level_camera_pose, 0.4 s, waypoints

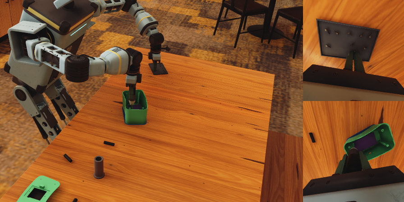R -40 998 1572, 1 100 0, 9 -1 100, 34. L 86 1148 2125, 0 100 0, 16 0 -99, 6. Base. Camera 1923, 3 55 84, 100 -6 0
R490749643501600500509499600034 L522787781500600500516500401006 B500500500

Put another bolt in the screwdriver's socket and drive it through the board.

R490750643501600501509499600000 L521787781500600500517500401000
